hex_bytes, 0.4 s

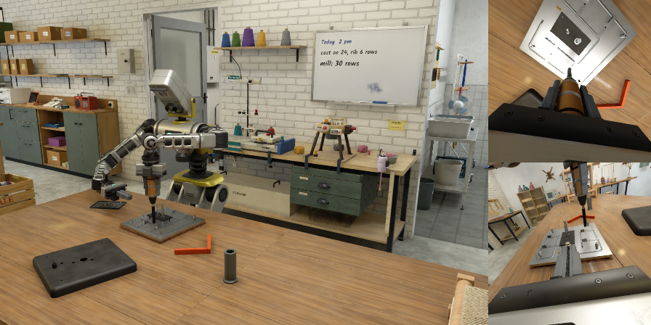R -518 567 1674, 83 14 -54, -54 -1 -84, 3. L -366 489 1499, 0 100 0, 98 0 -20, 36. Base. Camera 666, 0 24 97, 100 0 0

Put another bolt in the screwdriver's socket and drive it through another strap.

800800800800800800FFFA7C505648800800800FFF800800800
